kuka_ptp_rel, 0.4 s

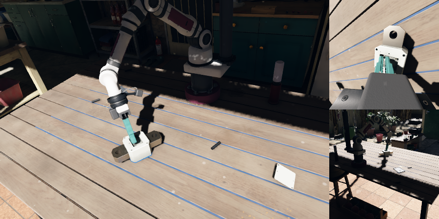R joints 18 43 96 22 48 -28, 459 -54 76, 19 33 -92, -45 -81 -38, 5. Camera 872 454 650, -63 -51 -59, -54 83 -14

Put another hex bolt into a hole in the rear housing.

PTP_REL {A1 -0.02, A2 0.20, A3 0.24, A4 0.41, A5 -0.44, A6 -0.23}
GRIP(2.8)
